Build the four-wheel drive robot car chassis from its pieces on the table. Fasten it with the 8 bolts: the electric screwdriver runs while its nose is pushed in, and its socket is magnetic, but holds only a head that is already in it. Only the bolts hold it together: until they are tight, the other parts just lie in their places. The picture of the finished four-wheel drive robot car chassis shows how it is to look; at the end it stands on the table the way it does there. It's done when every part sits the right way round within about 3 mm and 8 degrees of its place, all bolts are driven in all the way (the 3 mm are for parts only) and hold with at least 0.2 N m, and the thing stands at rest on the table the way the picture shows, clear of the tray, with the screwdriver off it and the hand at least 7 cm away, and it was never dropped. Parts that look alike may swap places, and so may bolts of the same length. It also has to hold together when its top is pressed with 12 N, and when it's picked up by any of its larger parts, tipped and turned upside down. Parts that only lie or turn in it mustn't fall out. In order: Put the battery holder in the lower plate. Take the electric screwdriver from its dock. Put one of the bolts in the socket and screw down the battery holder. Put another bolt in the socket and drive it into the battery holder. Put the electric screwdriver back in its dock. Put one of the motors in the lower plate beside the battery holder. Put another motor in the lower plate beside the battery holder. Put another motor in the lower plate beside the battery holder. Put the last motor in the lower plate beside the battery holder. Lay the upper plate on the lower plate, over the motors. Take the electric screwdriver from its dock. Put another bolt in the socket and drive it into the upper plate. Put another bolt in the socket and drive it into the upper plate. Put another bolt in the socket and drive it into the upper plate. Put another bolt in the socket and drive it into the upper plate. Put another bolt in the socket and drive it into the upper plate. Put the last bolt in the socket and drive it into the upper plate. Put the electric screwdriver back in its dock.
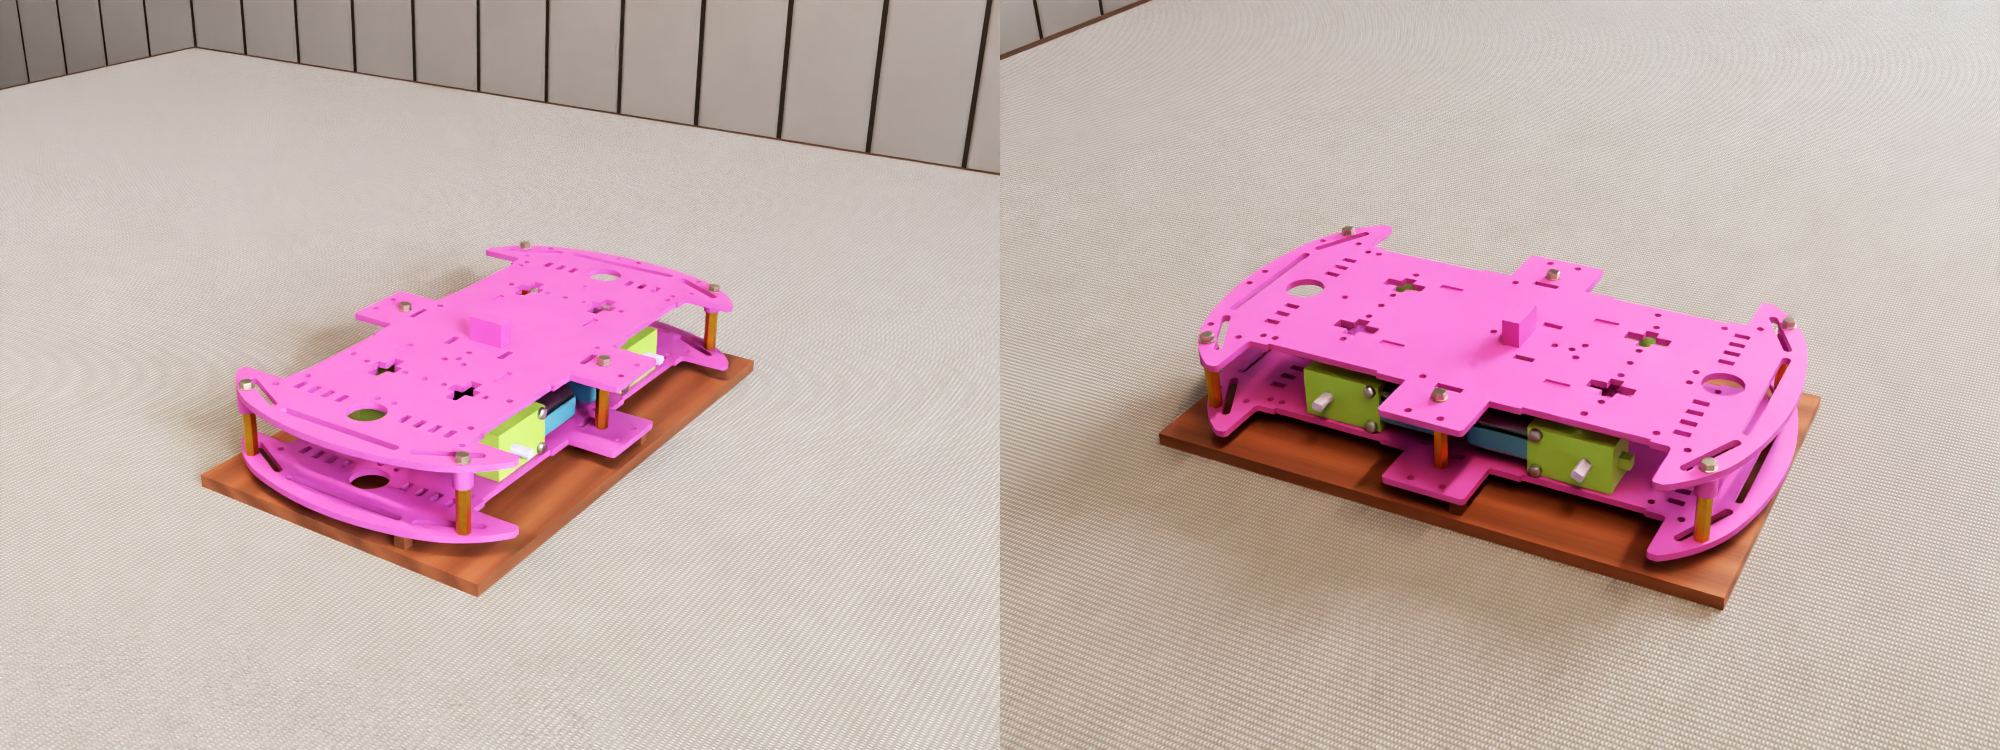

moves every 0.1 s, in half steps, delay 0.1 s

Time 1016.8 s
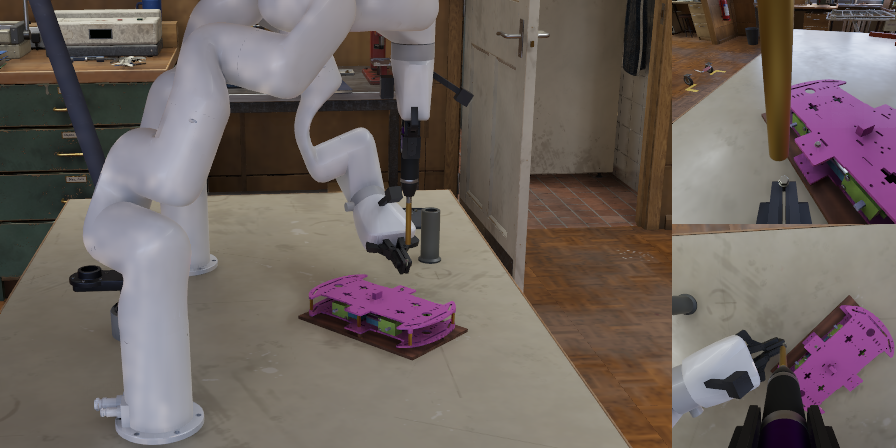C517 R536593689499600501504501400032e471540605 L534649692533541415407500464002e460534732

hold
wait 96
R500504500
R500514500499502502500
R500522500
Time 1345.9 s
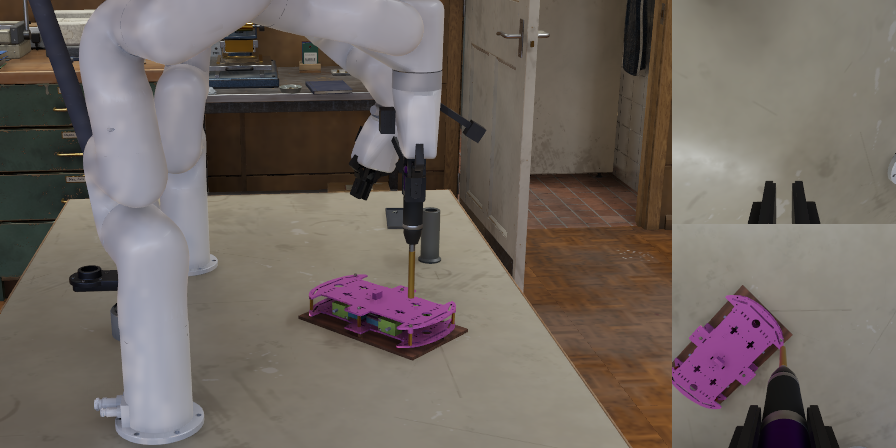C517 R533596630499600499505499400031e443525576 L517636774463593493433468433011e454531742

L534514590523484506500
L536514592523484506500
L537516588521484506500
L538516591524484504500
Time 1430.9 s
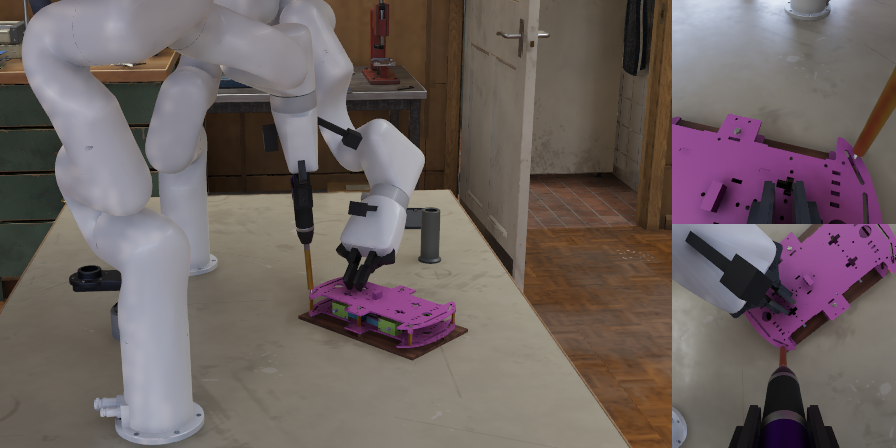C517 R488608662506599513514513402031e425527568 L511649671464564433412500548012e461534732

hold
hold
hold
R501498502498498501500
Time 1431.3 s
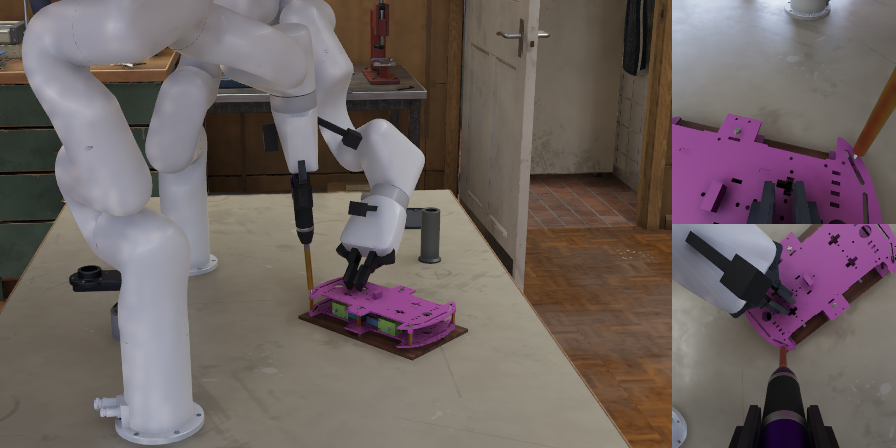C517 R488608662506599513514512402031e425527568 L511649671464564433412500548012e461534732

R506498510493500504500
R509498515490500506500
R510498517488500507500
R509498519488500507500
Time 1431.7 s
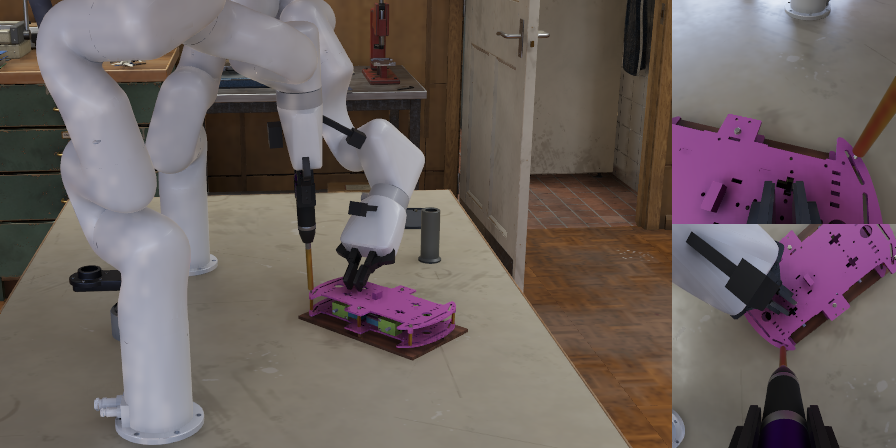C517 R490608665502600506514506401031e431526573 L511649671464565433412500548012e461534732

R509498519488500507500
R509498515490500506500
R506498510493500504500
R503498505
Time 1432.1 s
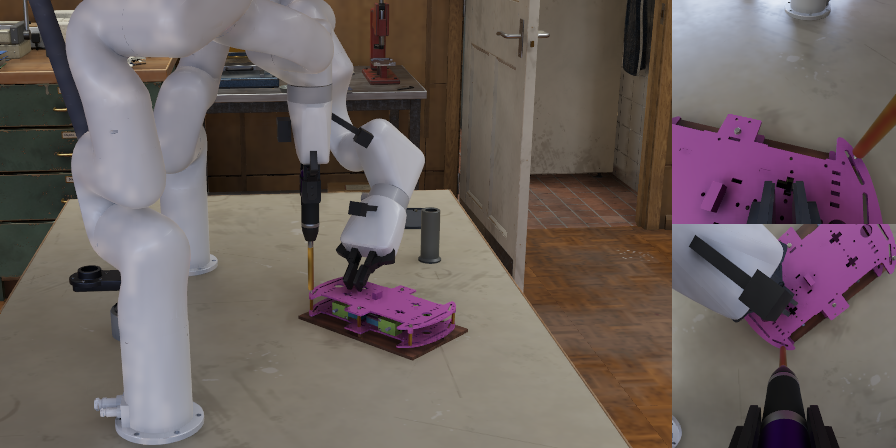C517 R492607668499600500514500401031e438525578 L511649671464565433412500548012e461534732

hold
R500498500498500499500
hold
hold
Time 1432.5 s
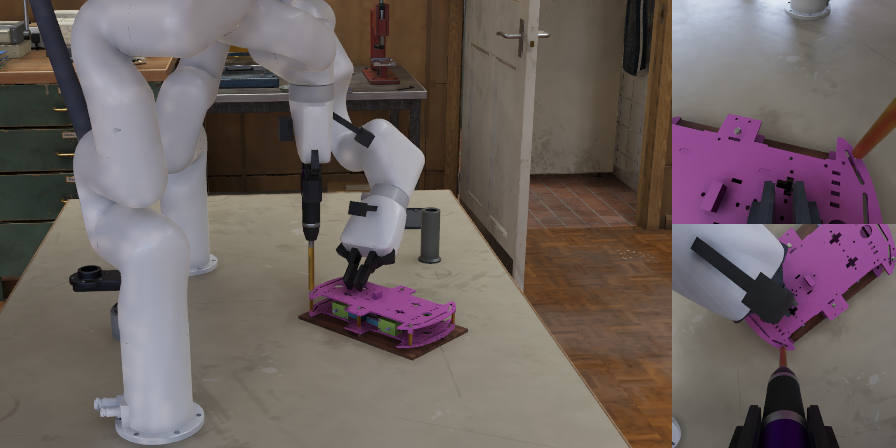C517 R492607669499600499514500401031e439525579 L511649671464564433412500548012e461534732

hold
hold
hold
hold
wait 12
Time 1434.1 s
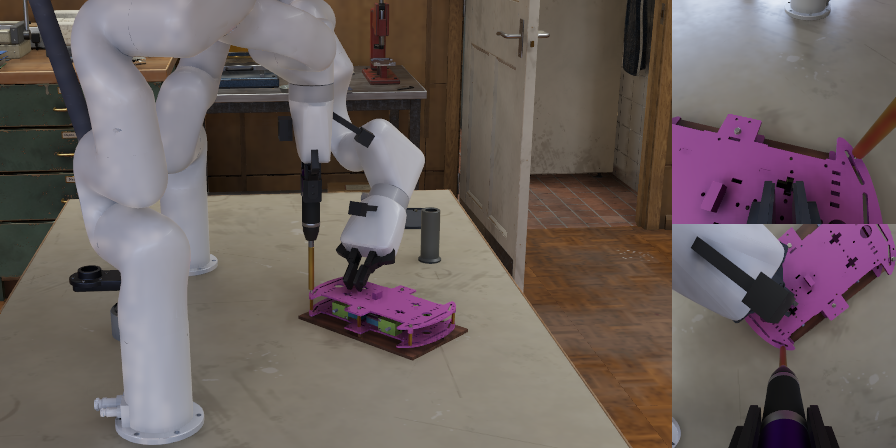C517 R492607669499600499514500401031e439525579 L511649671464564433412500548012e461534732

hold
hold
hold
hold
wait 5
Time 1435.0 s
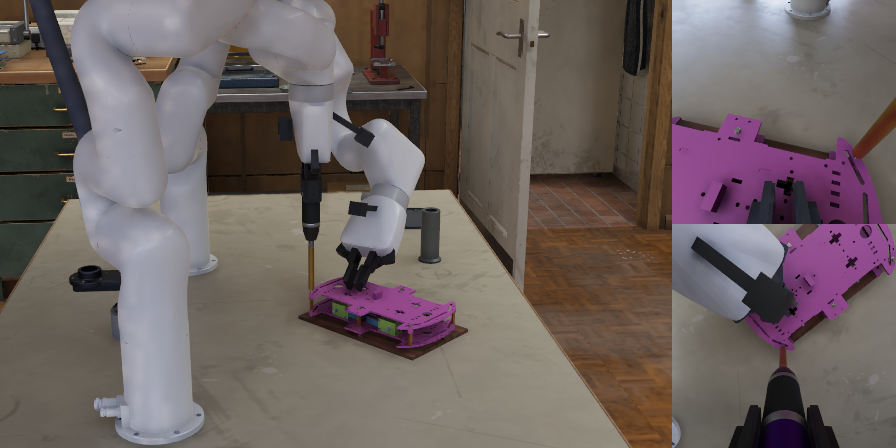C517 R492607669499600500514500401031e439525579 L511649671464564433412500548012e461534732

hold
hold
hold
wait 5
R500500500
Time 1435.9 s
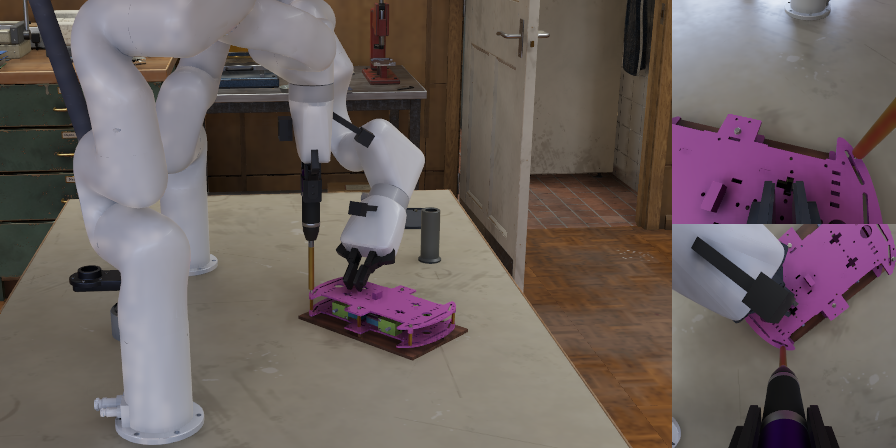C517 R492607669499600500514500401031e439525579 L511649671464564433412500548012e461534732

R499504498
R499506498
R499508496
R497508495
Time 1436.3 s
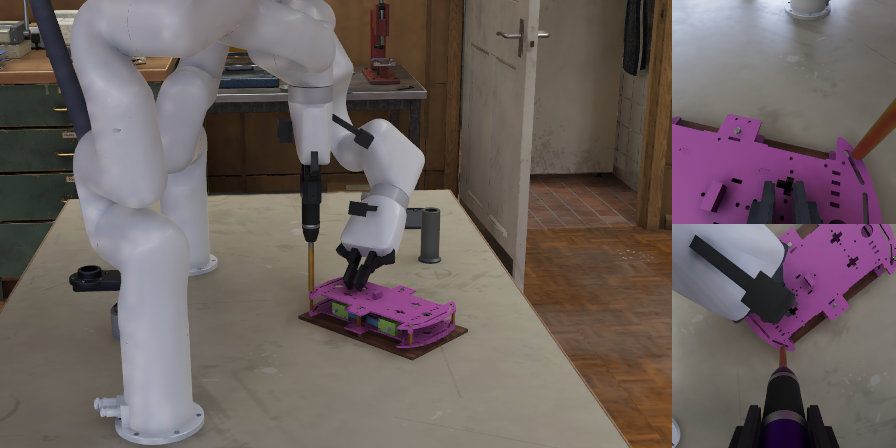C517 R492608668499600500514500401031e439525579 L511649671464564433412500548012e461534732

R497510495
R497512495
R497512495
hold
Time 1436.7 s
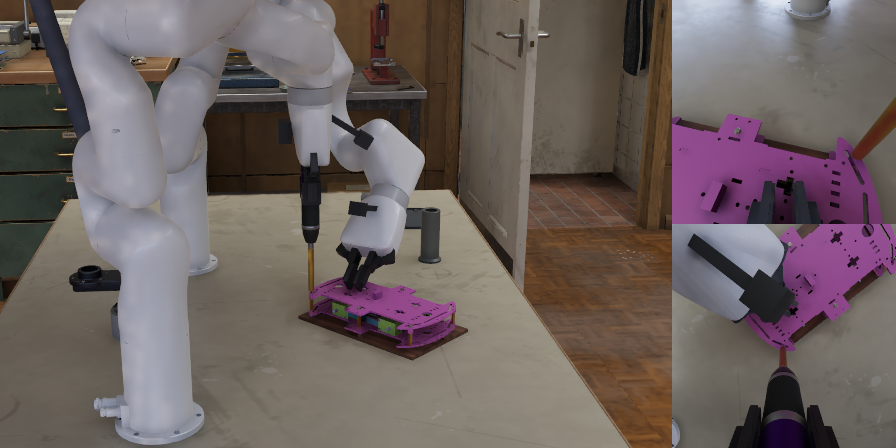C517 R492609668499600501514501401031e438525578 L511649671464564433412500548012e461534732

R497512495
hold
R497514495
hold
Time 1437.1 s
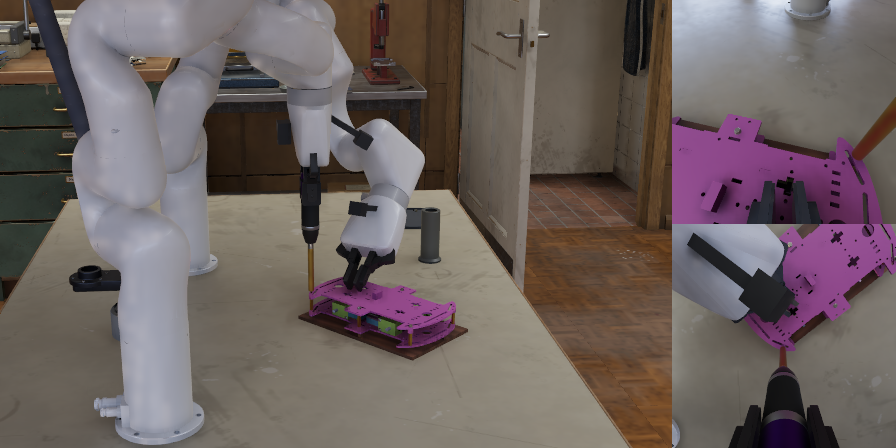C517 R492609668499600501514501401031e438525578 L511649671464565433412500548012e461534732

hold
hold
R497514495
hold
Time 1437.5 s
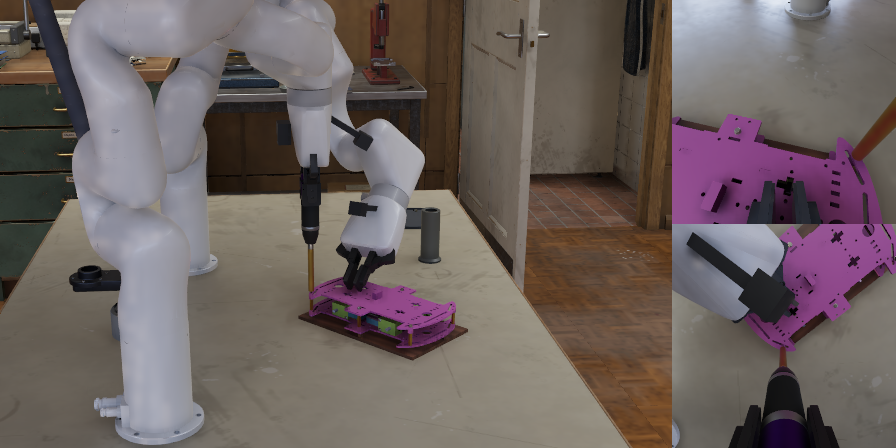C517 R492609668500600501514501401031e438525578 L511649671464565433412500548012e461534732

R497514495
hold
R499516496
hold
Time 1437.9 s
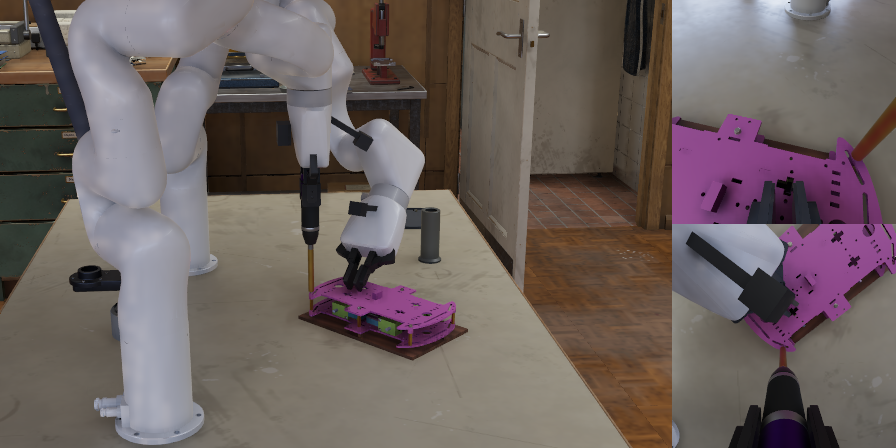C517 R492609668499600500514501401031e438525578 L511649671464565433412500548012e461534732

hold
hold
hold
R498514493
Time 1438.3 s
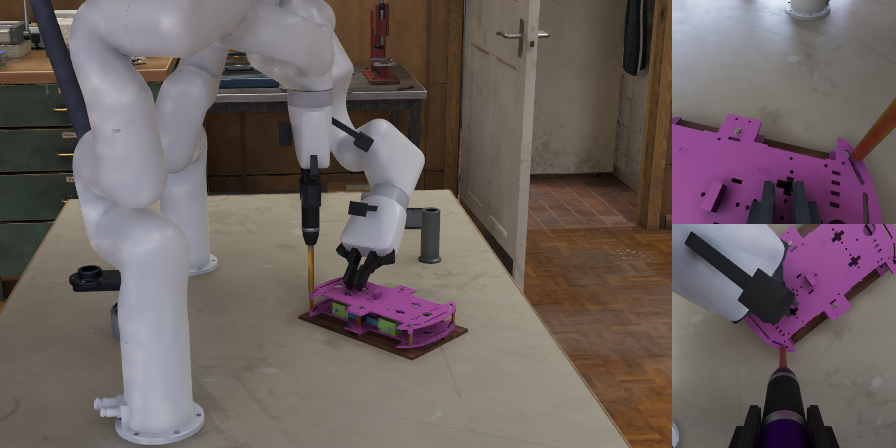C517 R492609668499600500514501401031e438525579 L511649671464565433412500548012e461534732

hold
hold
hold
R497514495
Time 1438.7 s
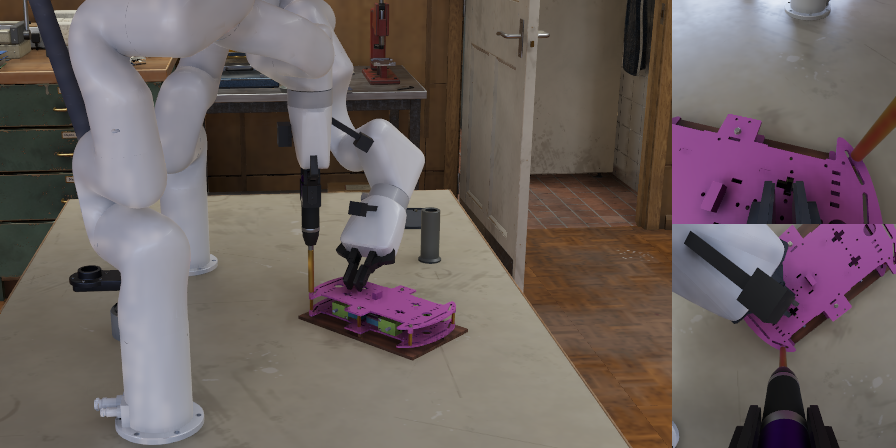C517 R492610668499600501514501401031e438525578 L511649671464565433412500548012e461534732

hold
R497514495
hold
hold
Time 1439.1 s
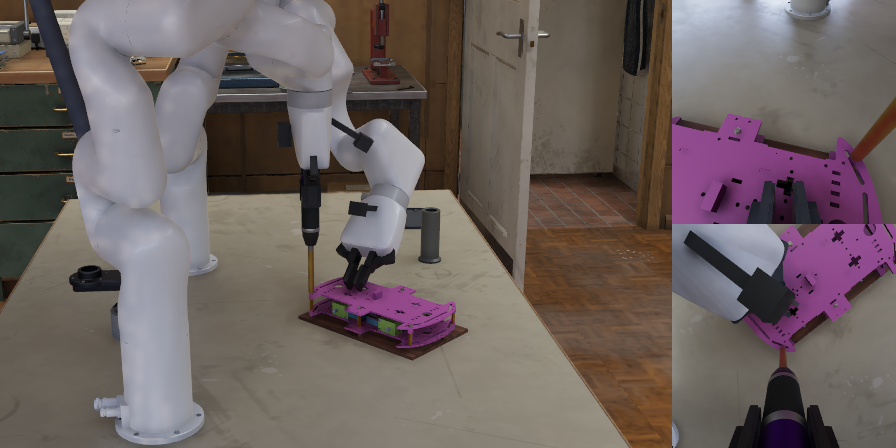C517 R492610668499600501514501401031e438525578 L511649671464565433412500548012e461534732

R497516495
hold
hold
hold
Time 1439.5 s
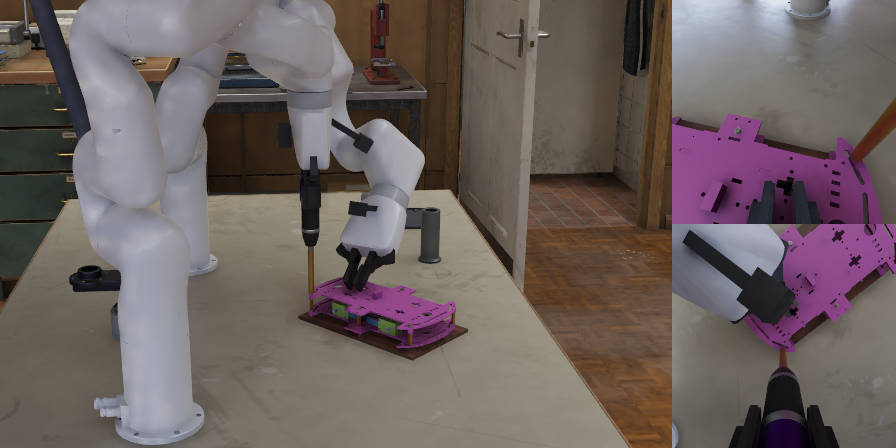C517 R492610668499600500514500401031e438525579 L511649671464565433412500548012e461534732

hold
hold
R498514493
hold
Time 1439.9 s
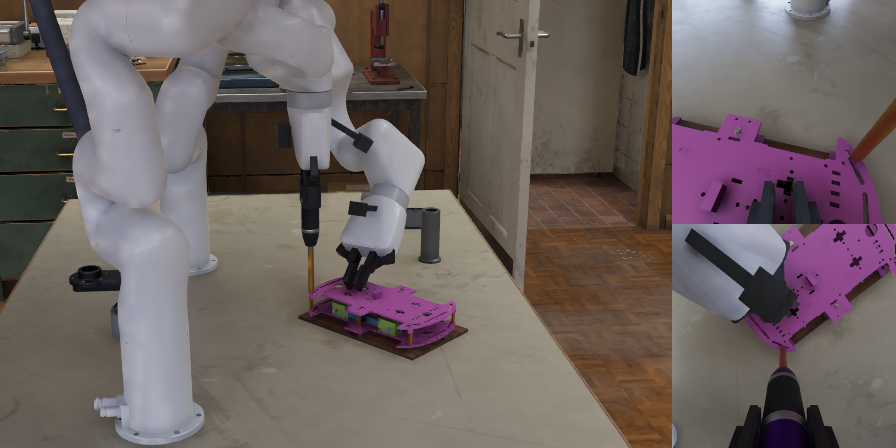C517 R492610668500600500514501401031e438525578 L511649671464565433412500548012e461534732

hold
hold
hold
hold
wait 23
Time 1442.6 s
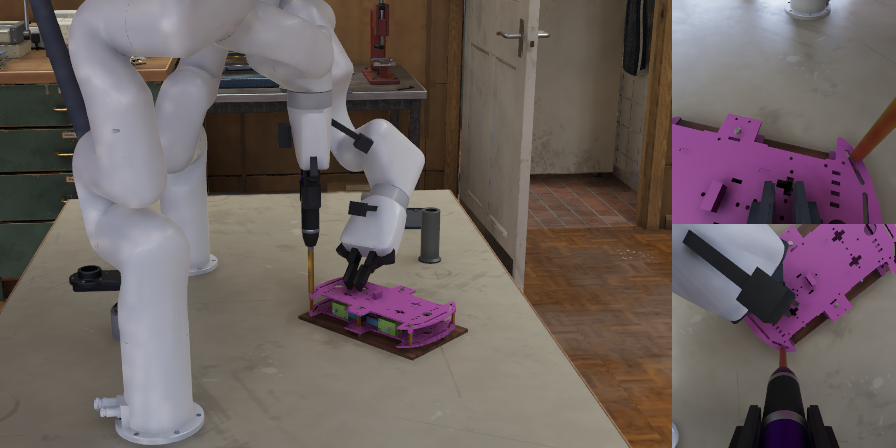C517 R492610668499600501514501401031e438525578 L511649671464565433412500548012e461534732

hold
hold
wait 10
R499508496
R499502496
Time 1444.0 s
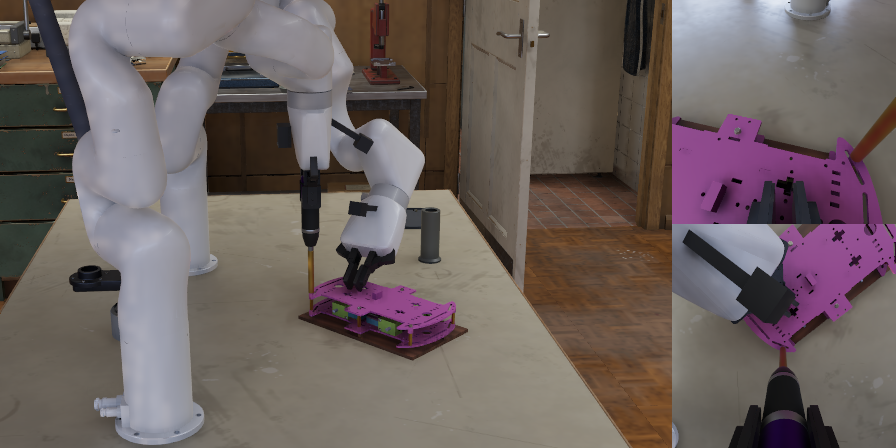C517 R492610668499600501514501401031e438525578 L511649671464565433412500548012e461534732

R499498498
R499490498
R501478498
R501462498
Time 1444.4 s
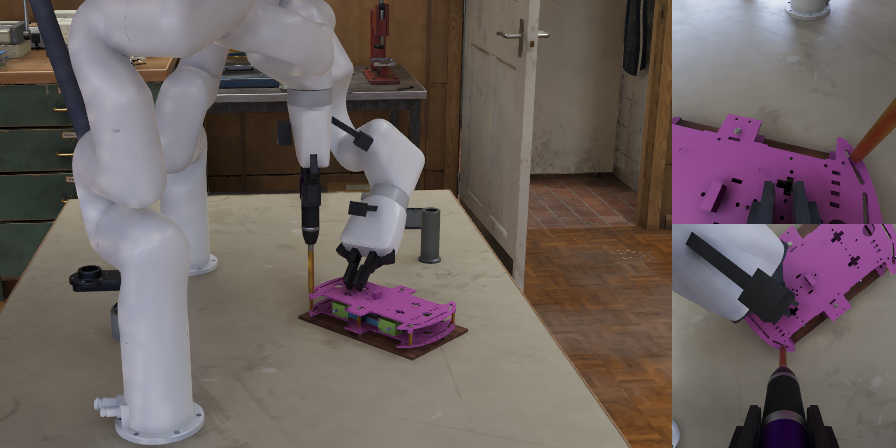C517 R491607668499600500514500401031e438525578 L511649671464565433412500548012e461534732

R502450501 L499498502
R502446501 L499490502
R501454502 L500482500
R499472502 L501480498
